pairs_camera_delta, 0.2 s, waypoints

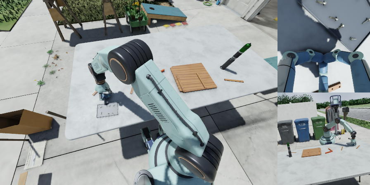R -257 42 709, -6 73 68, -93 21 -30, 0, tips 0 -8 133, 7 3 132, -8 4 132. Base. Head -14 62. Camera 650, 0 -47 -88

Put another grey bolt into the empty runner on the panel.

position x=+5 y=+10 z=-18 rotation rx=+25.2 ry=-5.4 rz=-9.0 grip=-1 thumb thumb_x=+0 thumb_y=+4 thumb_z=-2 index index_x=-3 index_y=-2 index_z=-1 middle middle_x=+5 middle_y=-2 middle_z=-3 | base forward=-1 left=+0 turn_left=+0.0 | head pan=-0.1 tilt=-0.1
